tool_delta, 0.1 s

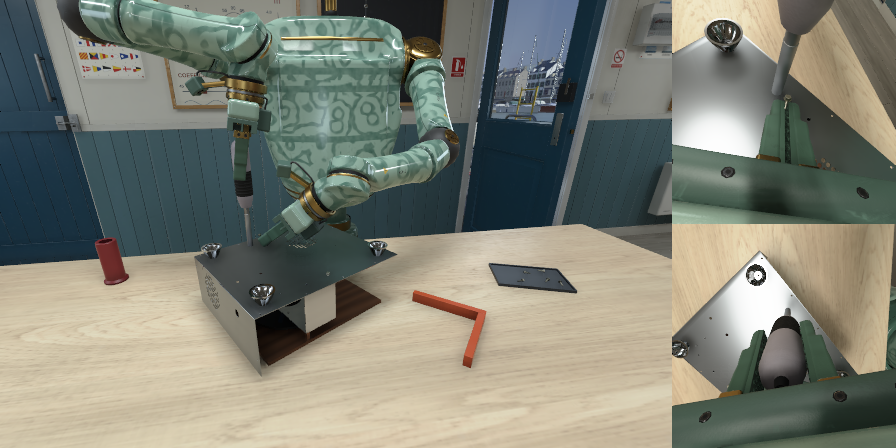R -177 109 573, -17 98 -4, -23 0 97, 31. L -140 244 573, -77 60 22, 28 1 96, 2. Base. Camera 364, 0 35 94, 100 1 0

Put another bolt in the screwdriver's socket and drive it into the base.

R500500495501500500490 L486502509500496500498
